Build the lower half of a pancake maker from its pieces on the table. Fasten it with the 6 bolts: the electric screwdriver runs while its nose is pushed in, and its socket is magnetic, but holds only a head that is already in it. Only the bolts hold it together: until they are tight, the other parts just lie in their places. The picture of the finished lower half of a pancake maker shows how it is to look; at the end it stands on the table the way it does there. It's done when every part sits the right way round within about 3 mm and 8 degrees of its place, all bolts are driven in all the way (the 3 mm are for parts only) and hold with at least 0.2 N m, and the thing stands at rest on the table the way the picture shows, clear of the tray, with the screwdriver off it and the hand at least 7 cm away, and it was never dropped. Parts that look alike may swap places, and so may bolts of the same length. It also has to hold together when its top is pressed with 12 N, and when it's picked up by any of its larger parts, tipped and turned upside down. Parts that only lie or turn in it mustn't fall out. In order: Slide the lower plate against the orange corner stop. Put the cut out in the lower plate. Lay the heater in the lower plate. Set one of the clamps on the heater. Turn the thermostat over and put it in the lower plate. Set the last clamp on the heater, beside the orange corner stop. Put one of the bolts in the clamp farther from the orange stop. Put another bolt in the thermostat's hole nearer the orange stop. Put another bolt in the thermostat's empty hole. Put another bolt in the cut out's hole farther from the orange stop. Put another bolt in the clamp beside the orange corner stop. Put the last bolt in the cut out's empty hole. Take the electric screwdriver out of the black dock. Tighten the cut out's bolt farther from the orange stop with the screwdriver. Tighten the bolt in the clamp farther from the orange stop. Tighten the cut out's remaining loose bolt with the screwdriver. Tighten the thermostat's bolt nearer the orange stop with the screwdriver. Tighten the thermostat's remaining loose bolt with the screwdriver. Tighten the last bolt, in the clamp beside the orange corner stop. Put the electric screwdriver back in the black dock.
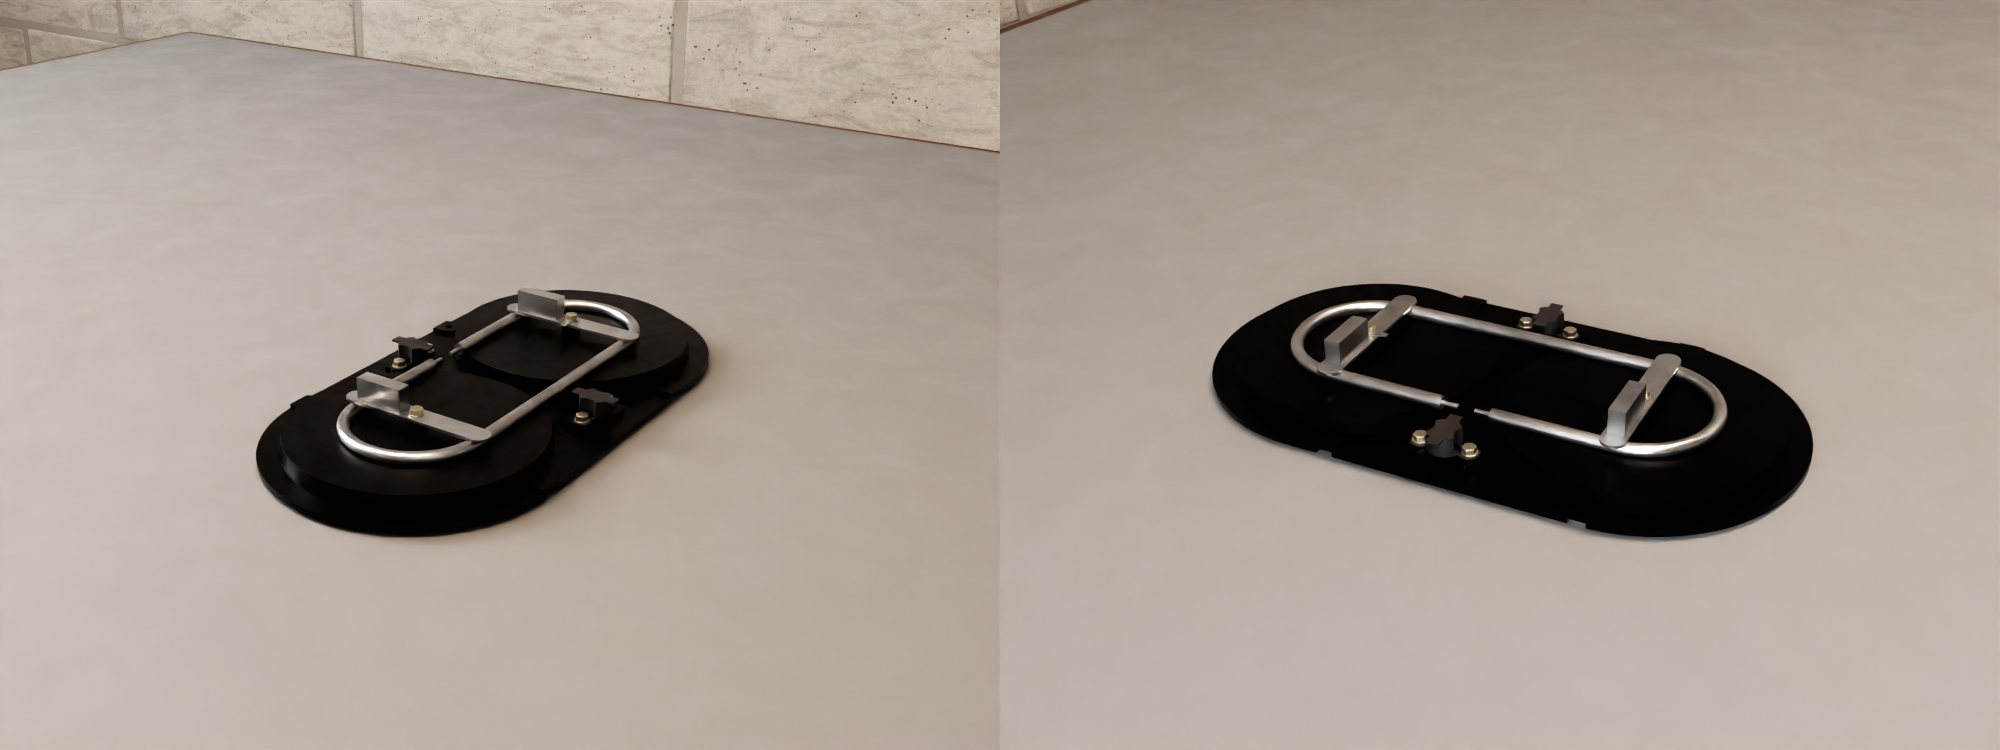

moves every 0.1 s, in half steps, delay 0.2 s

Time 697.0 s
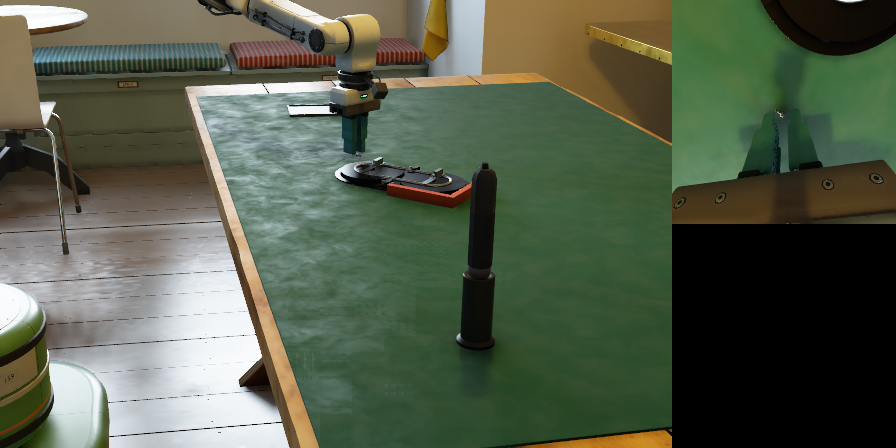C521 R508650747499600500426500432014e438573793

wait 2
R502500501
hold
R504498501
hold
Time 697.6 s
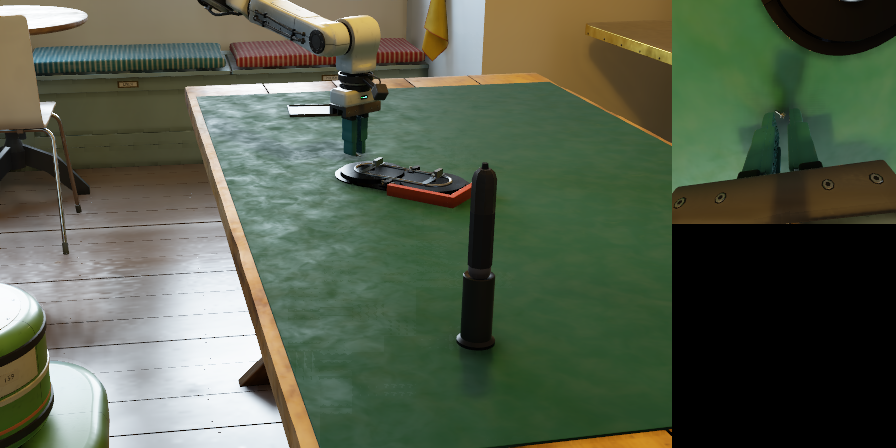C521 R508650748499600500426500432014e439573793

R503500503
hold
hold
R500496500
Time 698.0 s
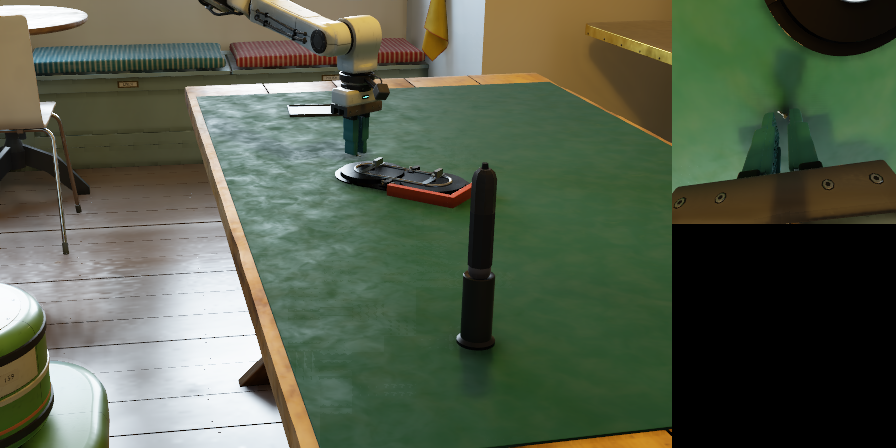C521 R509650748499600500426500432014e439572793

R500492500
R506490502
R512492507
R510496508
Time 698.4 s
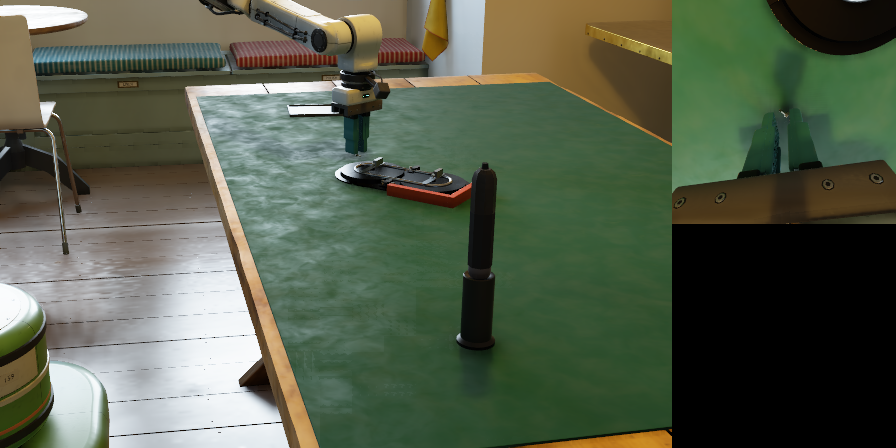C521 R509649748499600500426500432014e439572793

R505498504
hold
R500500500
hold
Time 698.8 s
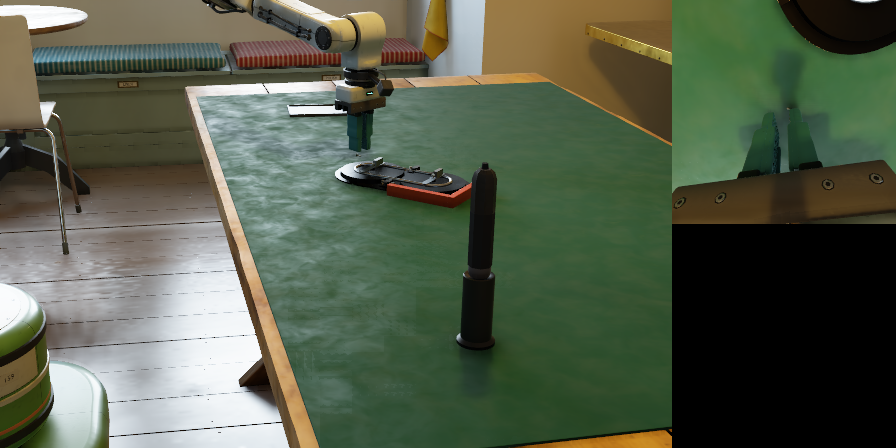C521 R511649749499600500426500432014e440571793

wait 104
R500498500500498500505
R499498497500488500500
R498500495500472500500e490522494
R498500495501458498500
R498498493501448498500
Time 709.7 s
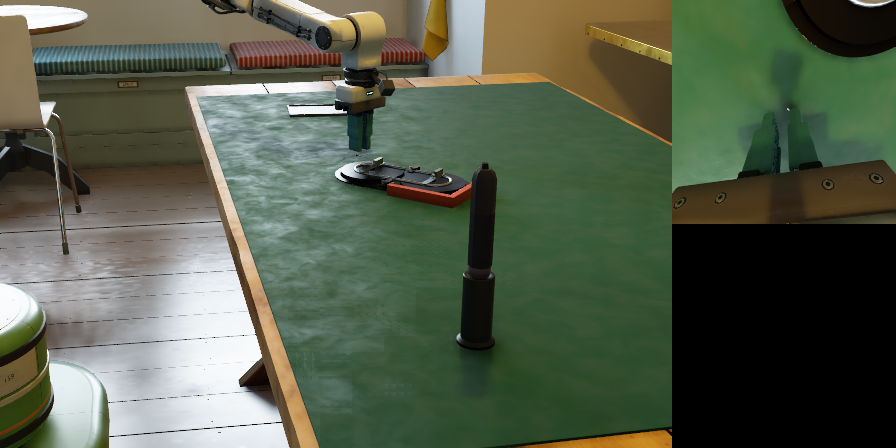C521 R511648749499600500430500428014e440572793

R498496493500442500500
R497498492500442500500
R498498495500442500500
R496498494500446500500
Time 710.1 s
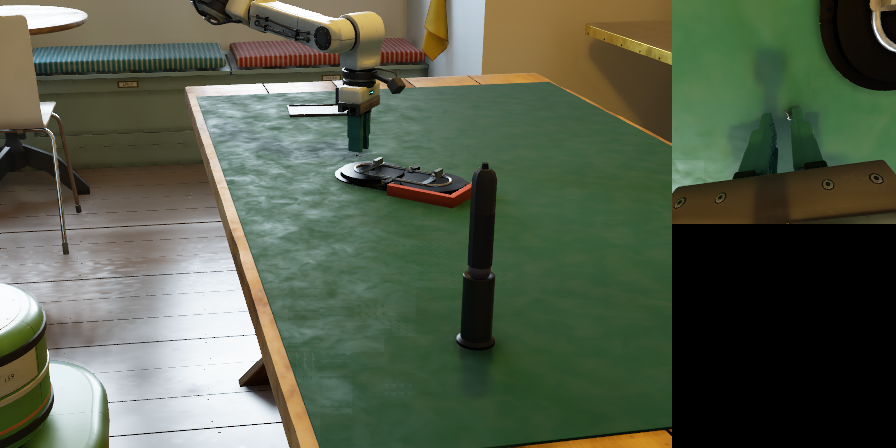C521 R510648748500600500462500407019e438577791

R498498495500456500500
R500498496500470500500
R501500498500484500500
hold
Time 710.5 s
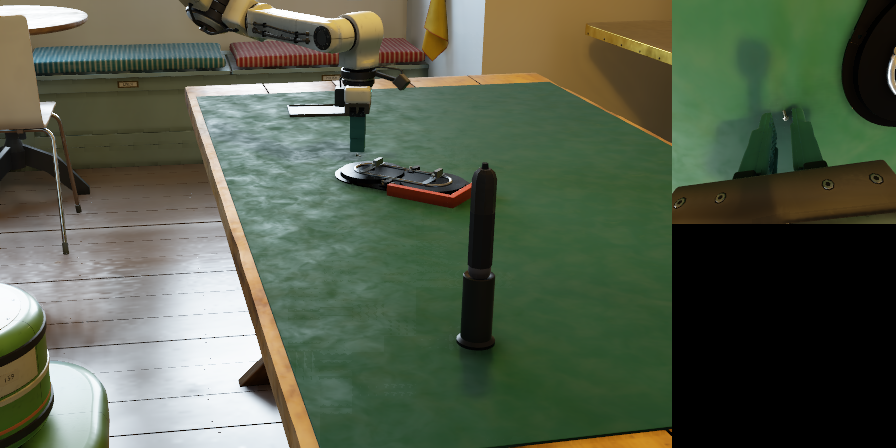C521 R510648747500600500496500400019e435583788

hold
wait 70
R498500493500498500500
R499502487500496500500
R498504482500496500500
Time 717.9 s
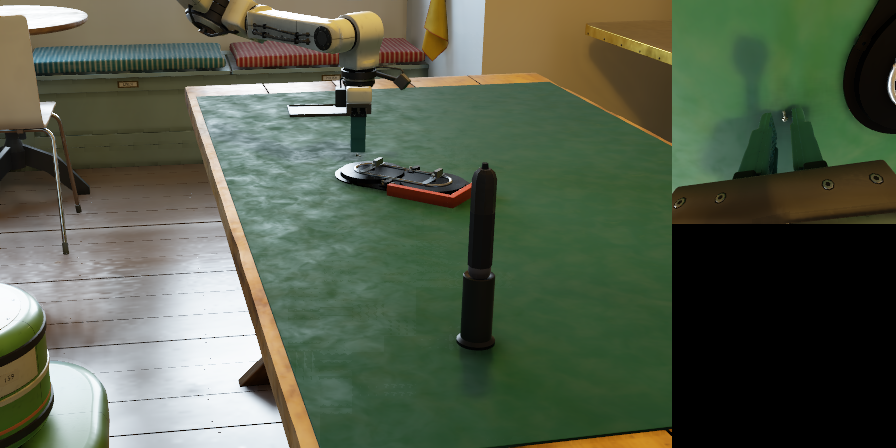C521 R510648746500600500501500400019e435584788

R498506484500494500500e501516487
R498506489
R500506496
R500504500
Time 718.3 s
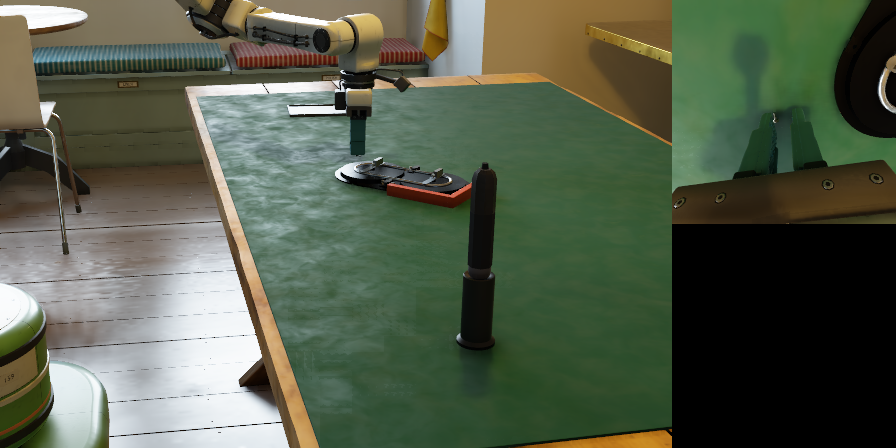C521 R510649743500600500504500400019e436585786

hold
hold
hold
hold
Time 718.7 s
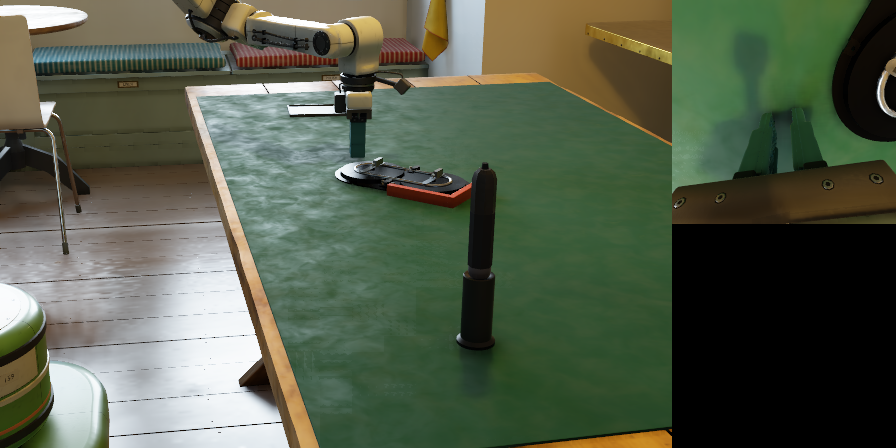C521 R510650743500600500505500400019e436586785

R499500502
hold
R499500502
R499502502
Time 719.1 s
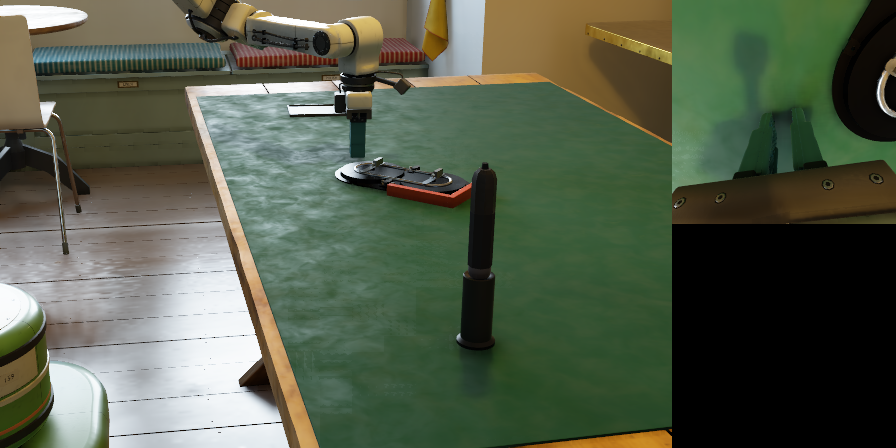C521 R510650743500600500505500400019e436586785

R500502504
hold
hold
R500498500
